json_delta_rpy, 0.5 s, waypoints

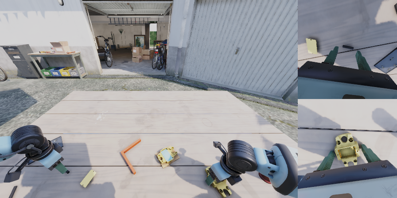R 375 -309 17, 0 0 -100, 26 -96 0, 84. L 405 406 61, -1 0 -100, 43 90 0, 55. Base. Camera 204 0 567, 83 0 -56, 0 -100 0

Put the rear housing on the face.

{"right": {"position": {"x": -0.2, "y": -0.6, "z": -0.8}, "grip": 0.46}, "base": {"forward": 0.0, "left": 0.1, "turn_left": 0.0}}
